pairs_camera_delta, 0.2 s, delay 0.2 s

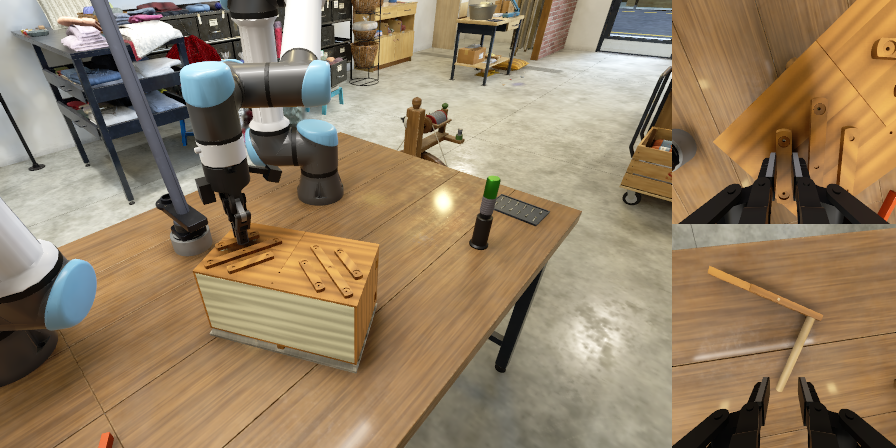R -518 442 247, -2 86 51, -79 30 -54, 31. L -185 11 730, 3 82 57, 49 49 -72, 15. Camera 619, -3 -82 -57

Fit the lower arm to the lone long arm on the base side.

R: position x=-16 y=+43 z=-13 rotation rx=+0.5 ry=+18.4 rz=+7.4 | L: position x=+0 y=+0 z=+0 grip=-14
